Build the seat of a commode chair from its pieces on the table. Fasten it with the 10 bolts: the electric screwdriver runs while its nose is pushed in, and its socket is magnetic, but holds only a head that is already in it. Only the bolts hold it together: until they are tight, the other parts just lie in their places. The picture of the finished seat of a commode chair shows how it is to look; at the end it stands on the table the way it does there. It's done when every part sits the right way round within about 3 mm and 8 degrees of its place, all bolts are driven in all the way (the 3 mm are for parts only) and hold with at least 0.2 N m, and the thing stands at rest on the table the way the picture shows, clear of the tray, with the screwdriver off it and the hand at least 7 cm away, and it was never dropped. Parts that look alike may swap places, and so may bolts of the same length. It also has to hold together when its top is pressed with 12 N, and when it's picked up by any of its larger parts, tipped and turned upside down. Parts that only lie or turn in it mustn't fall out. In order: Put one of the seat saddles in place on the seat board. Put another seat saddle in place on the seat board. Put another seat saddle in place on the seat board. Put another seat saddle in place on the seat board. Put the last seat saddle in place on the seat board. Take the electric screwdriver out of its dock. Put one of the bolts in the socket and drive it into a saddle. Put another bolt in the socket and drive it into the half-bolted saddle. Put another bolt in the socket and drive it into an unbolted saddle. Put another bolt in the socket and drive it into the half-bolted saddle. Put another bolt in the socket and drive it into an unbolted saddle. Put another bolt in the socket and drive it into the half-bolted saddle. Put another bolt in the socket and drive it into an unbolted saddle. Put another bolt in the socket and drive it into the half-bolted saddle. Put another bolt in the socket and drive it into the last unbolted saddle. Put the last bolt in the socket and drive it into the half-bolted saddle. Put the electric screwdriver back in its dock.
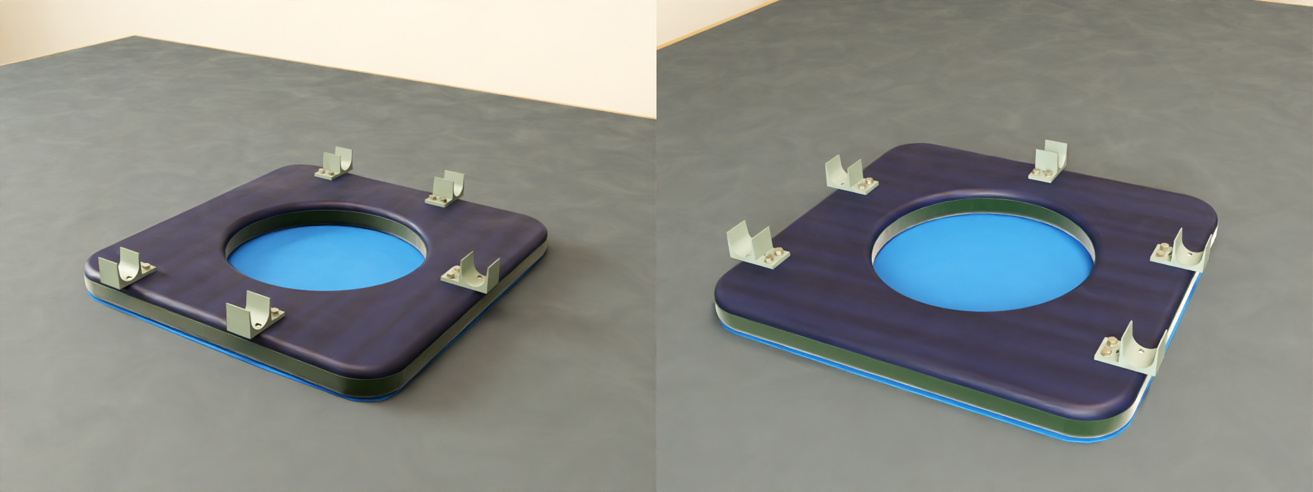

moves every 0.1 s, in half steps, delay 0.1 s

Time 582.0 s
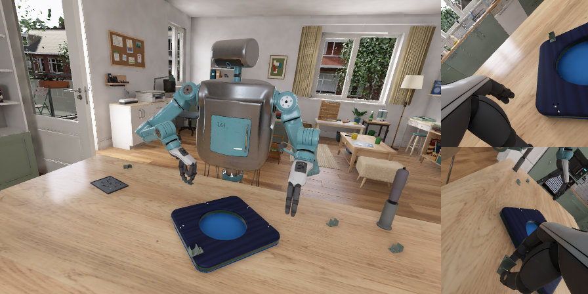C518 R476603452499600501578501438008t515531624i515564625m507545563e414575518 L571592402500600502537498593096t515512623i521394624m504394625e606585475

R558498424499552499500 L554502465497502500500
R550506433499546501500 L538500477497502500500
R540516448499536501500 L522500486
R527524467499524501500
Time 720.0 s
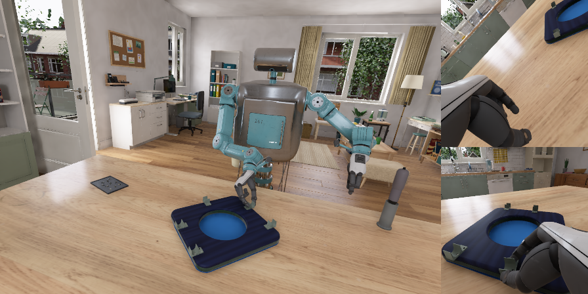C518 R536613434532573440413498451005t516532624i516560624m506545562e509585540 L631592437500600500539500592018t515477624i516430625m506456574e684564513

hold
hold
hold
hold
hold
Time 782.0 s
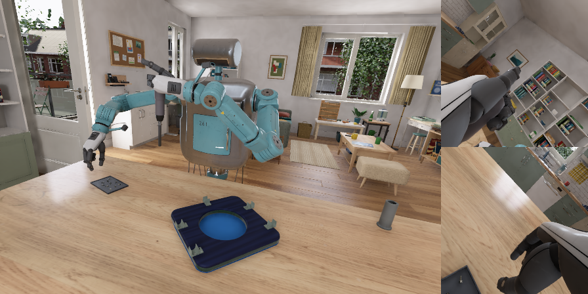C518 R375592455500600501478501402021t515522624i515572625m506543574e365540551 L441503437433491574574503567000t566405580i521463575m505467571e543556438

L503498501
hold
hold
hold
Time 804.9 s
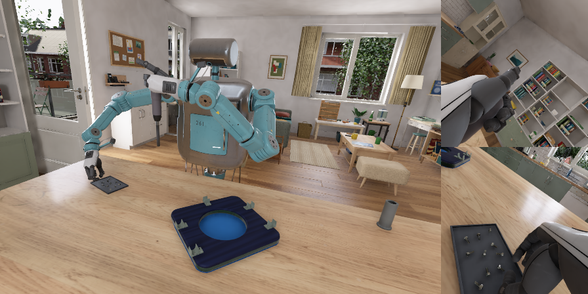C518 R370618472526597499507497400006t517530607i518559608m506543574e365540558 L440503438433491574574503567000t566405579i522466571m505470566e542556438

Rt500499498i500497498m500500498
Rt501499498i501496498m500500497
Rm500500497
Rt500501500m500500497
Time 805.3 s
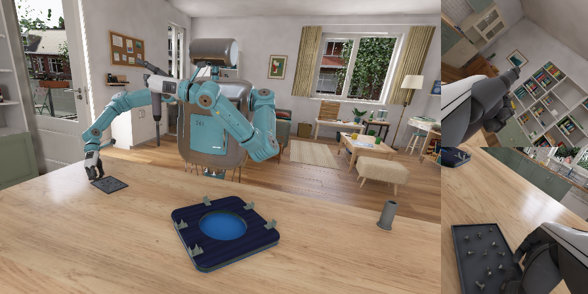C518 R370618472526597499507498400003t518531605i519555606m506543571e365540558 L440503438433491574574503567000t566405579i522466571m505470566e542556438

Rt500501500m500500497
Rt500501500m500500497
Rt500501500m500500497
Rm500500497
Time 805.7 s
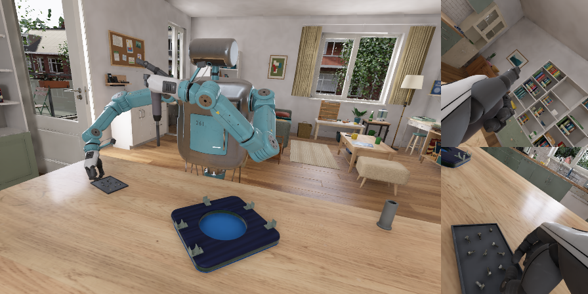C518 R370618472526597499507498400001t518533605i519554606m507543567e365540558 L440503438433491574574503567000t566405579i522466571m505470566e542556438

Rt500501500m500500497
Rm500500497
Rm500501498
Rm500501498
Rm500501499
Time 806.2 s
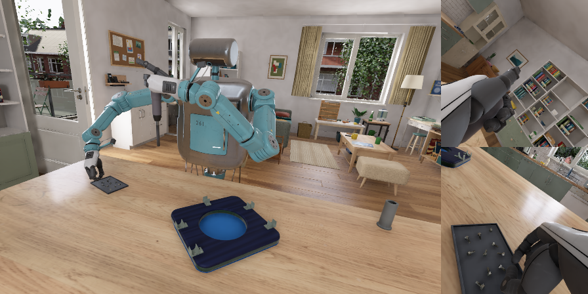C518 R370618472526597499507498400001t518534605i519554606m507545563e365540558 L440503438433491574574503567000t566405579i522466571m505470566e542556438

Rm500501499
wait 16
R503504501
R505508502499498498500
R509514505
R509516505500498500500
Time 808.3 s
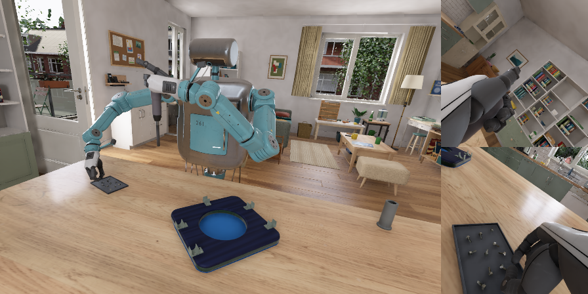C518 R371620472527596499507497400001t518534605i519554606m507545563e366541559 L440503438433491574574503567000t566405579i522466571m505470566e542556438

R508514503
R503510501
R498508501
R497508499
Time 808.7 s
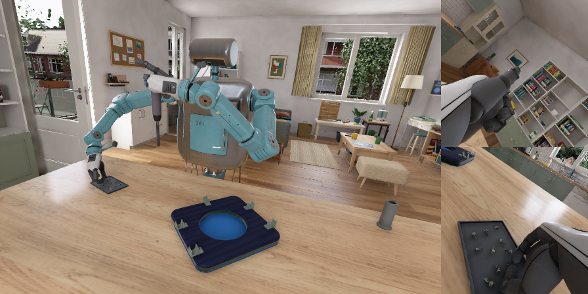C518 R372622473526596500508497400001t518534605i519554606m507545563e366543559 L440503438433491574574503567000t566405579i522466571m505470566e542556438

hold
hold
hold
hold
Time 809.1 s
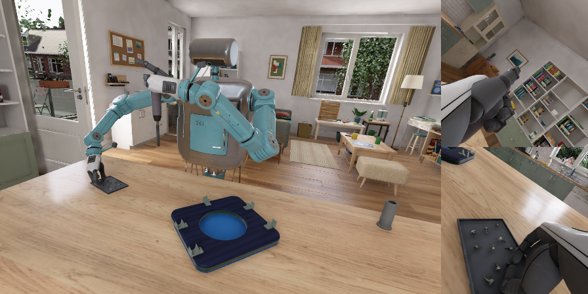C518 R372623473526596500508497400001t518534605i519554606m507545563e366544558 L440503438433491574574503567000t566405579i522466571m505470566e542556438

hold
hold
hold
hold
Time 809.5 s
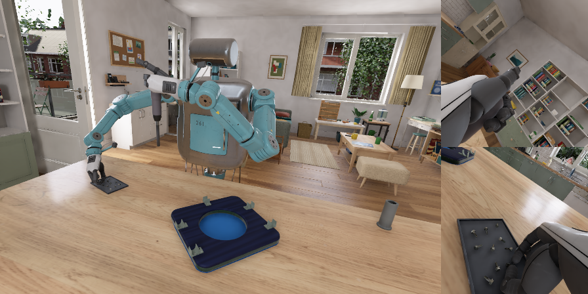C518 R372623473526596500508497400001t518534605i519554606m507545563e366544558 L440503438433491574574503567000t566405579i522466571m505470566e542556438

hold
R501502502
hold
R500502500
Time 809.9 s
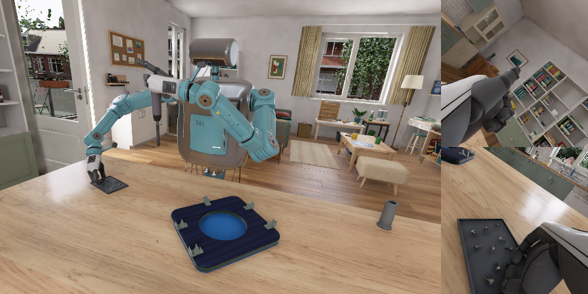C518 R372623473526596500508497400001t518534605i519554606m507545563e366544558 L440503438433491574574503567000t566405579i522466571m505470566e542556438

hold
R500502500
hold
hold
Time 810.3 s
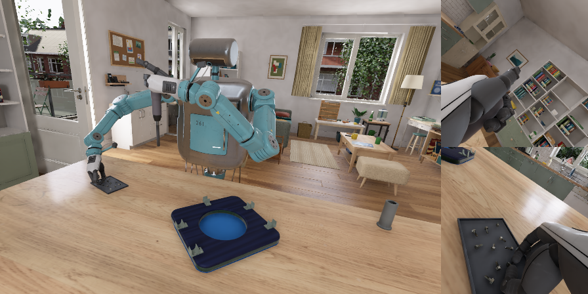C518 R372623473526596500508497400001t518534605i519554606m507545563e367544558 L440503438433491574574503567000t566405579i522466571m505470566e542556438

R500502500
hold
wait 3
Re508518508
hold
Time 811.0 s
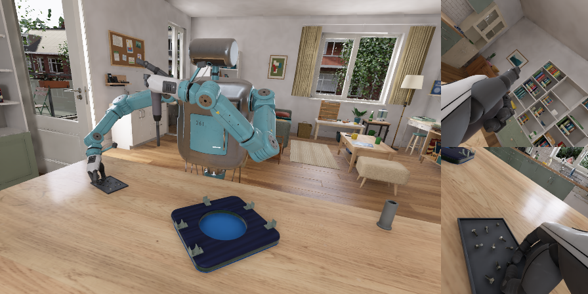C518 R372624473526596500508497400001t518534605i519554606m507545563e367545559 L440503438433491574574503567000t566405579i522466571m505470566e542556438

hold
hold
hold
hold
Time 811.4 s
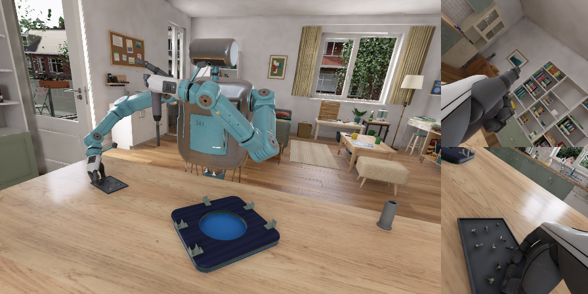C518 R372624473526596500508497400001t518534604i519554606m507545563e367546559 L440503438433491574574503567000t566405579i522466571m505470566e542556438

hold
hold
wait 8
R500502500
R500504500t500499501i500496500m500500501
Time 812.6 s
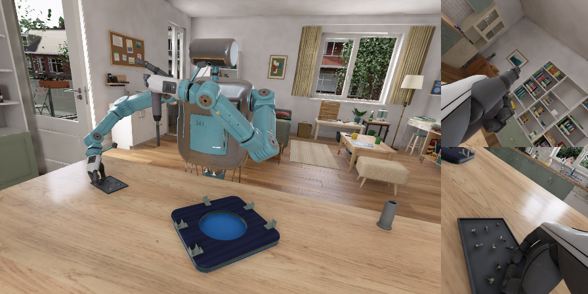C518 R372624473526596500508497400001t518534604i519554606m507545563e367546559 L440503438433491574574503567000t566405579i522466571m505470566e542556438

hold
Ri501496500
Rt500500501i501497500
Rt500501501
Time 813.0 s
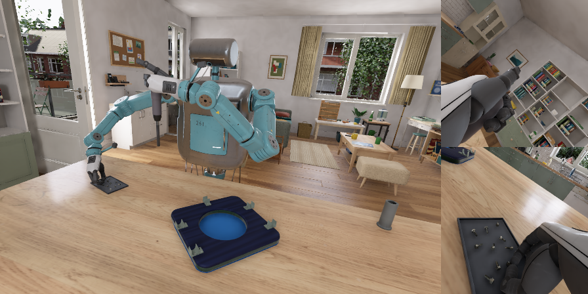C518 R371624473526596500508497400000t518534604i520549606m507545563e368546559 L440503438433491574574503567000t566405579i522466571m505470566e542556438

R500500500t500502501i500498500
Rt500502500
Rt500503500i500497499
Ri501496498
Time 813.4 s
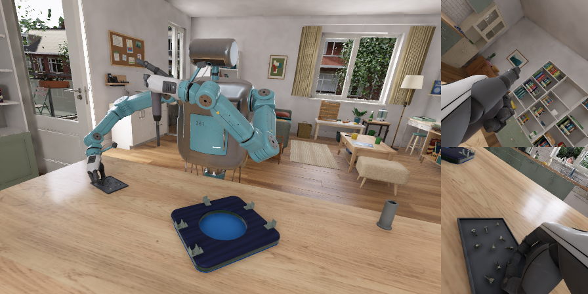C518 R371623473526596500508497400000t518536605i520549607m507545563e367546559 L440503438433491574574503567000t566405579i522466571m505470566e542556438

hold
hold
Rt500503499
Rt500504499i499496498
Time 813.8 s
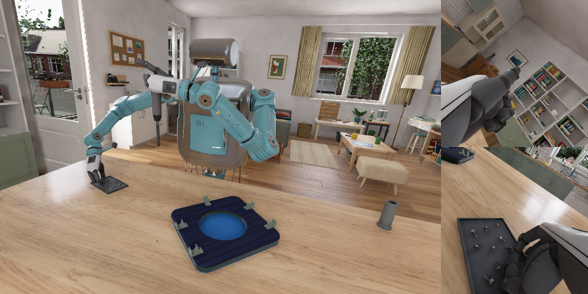C518 R371623473526596500508497400000t518536606i522548607m507545563e367546559 L440503438433491574574503567000t566405579i522466571m505470566e542556438

hold
R500496500t500503499i499497498m500499501
R502490499
R502482499m500499502
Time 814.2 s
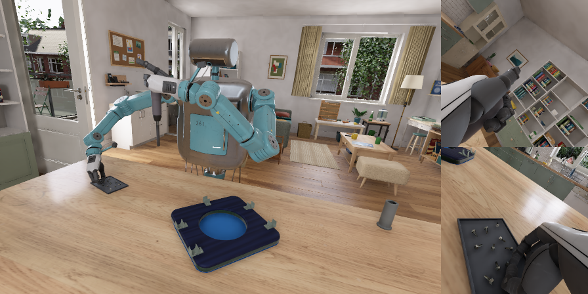C518 R372622472526596500508497400000t518536606i520548607m507544564e367545559 L440503438433491574574503567000t566405579i522466571m505470566e542556438

R500478500
R500480500m500500502
R500486500
hold
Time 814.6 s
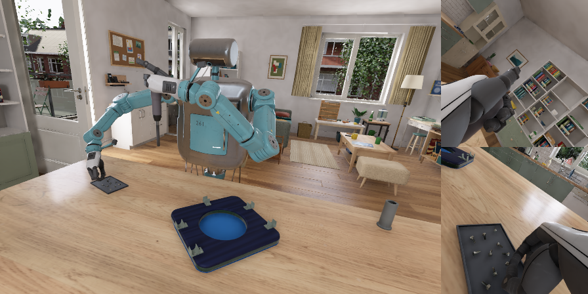C518 R372618472526596500508497400000t518536606i520548607m507544566e366541560 L440503438433491574574503567000t566405579i522466571m505470566e542556438

Rt500502499
R500500500m500500501
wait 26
R500498500
R500492500
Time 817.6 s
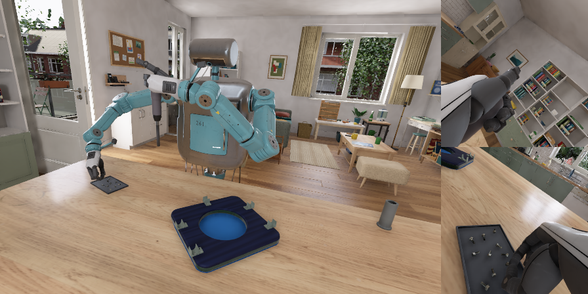C518 R372618472526596500508497400000t518536606i520548607m507544567e366541560 L440503438433491574574503567000t566405579i522466571m505470566e542556438

R502484499
R503472497
R507460490500500496500
R515454478501500488500
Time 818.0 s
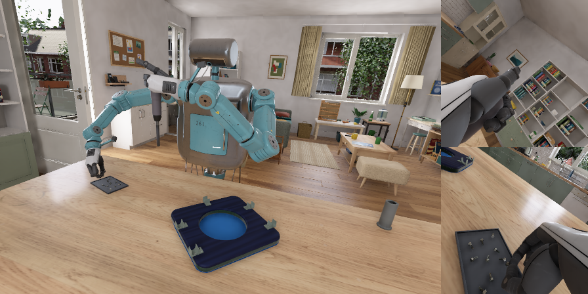C518 R373612471528596500508497400000t518536606i520548607m507544567e365537560 L440503438433491574574503567000t566405579i522466571m505470566e542556438

R523452464502500479500
R534458448501500473500
R540466437502500469500
R545470428503500466500
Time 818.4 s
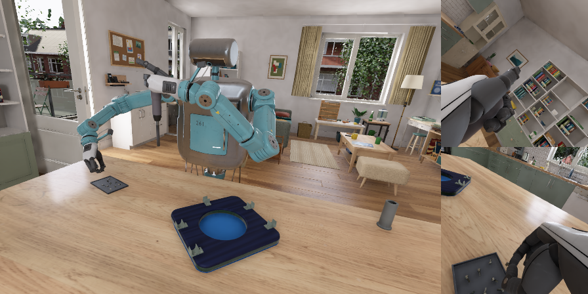C518 R379604461544590501507497400000t518536606i520548607m507544567e366546554 L440503438433491574574503567000t566405579i522466571m505470566e542556438

R549470424504500463500
R552472425504500463500
R553474431502500464500
R552476440502500464500
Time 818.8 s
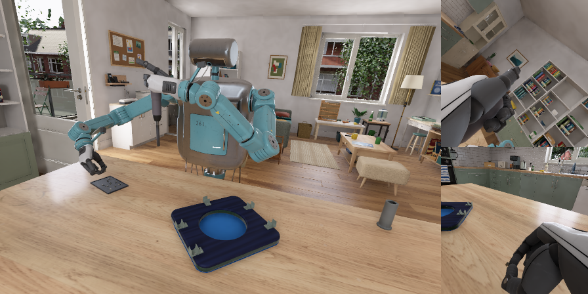C518 R391597446566575503507498400000t518536606i520548607m507544567e371559538 L440503438433491574574503567000t566405579i522466571m505470566e542556438

R555476445502502464500
R557478451501502462500
R558482459501500462500
R557484462502500464500t499502499
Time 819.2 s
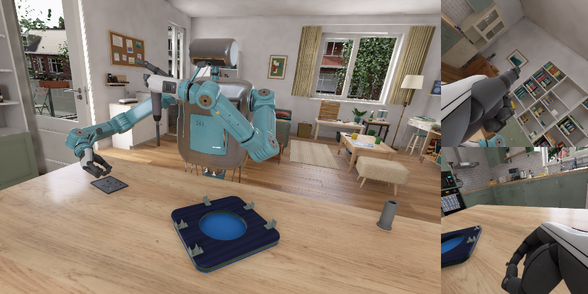C518 R405591435586551504506498400000t518536606i520548607m507544567e377566528 L440503438433491574574503567000t566405579i522466571m505470566e542556438

R559482461502500464500e529522461
R561484465502502464500
R562486468502502464500
R564488476501500462500
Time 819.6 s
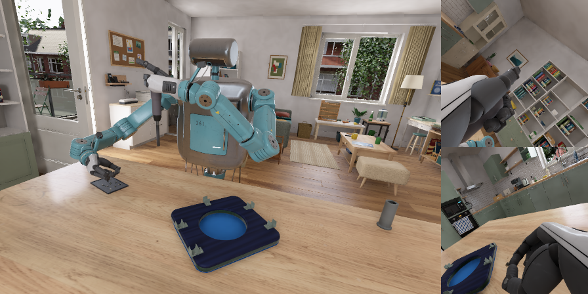C518 R419587427596527505505497400000t517536606i520548607m507544567e383571520 L440503438433491574574503567000t566405579i522466571m505470566e542556438

R567490484501500462500
R570494491502500464500
R573496496502500464500
R575498496501502462500
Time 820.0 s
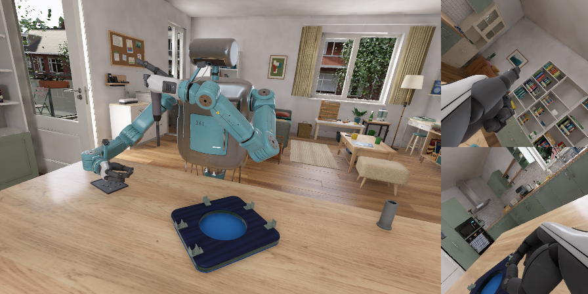C518 R432585426600504505505497400000t517536606i520548607m507544567e393579518 L440503438433491574574503567000t566405579i522466571m505470566e542556438

R575500496501502462500
R567498499503500466500
R557498501502500471500e541524499
R542498501502500479500
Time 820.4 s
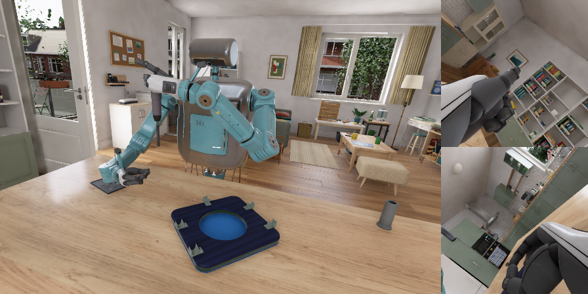C518 R446583425598479504504498400000t517536606i520548607m507544567e404586518 L440503438433491574574503567000t566405579i522466571m505470566e542556438

R529498501501500487500
R515498500
R504500500
hold
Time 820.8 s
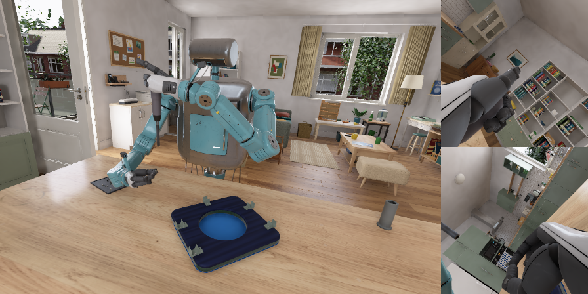C518 R450583425596473504504498400000t517536606i520548607m507544567e407587518 L440503438433491574574503567000t566405579i522466571m505470566e542556438

Lm500496492
hold
hold
hold
hold
hold
hold
Rt500502499
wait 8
Ri501498498
hold
hold
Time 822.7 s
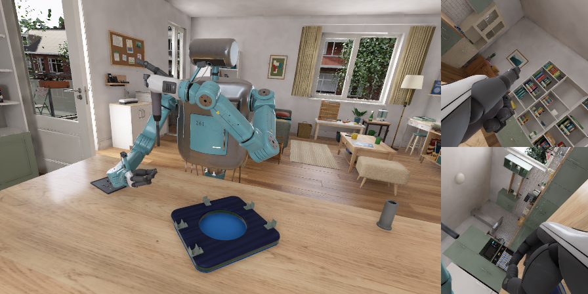C518 R450583425596473504504498400000t517536606i520548607m507544567e407587518 L440503438433491574574503567000t566405579i522466571m505470566e542556438

Ri500498499
hold
hold
Rt501503499
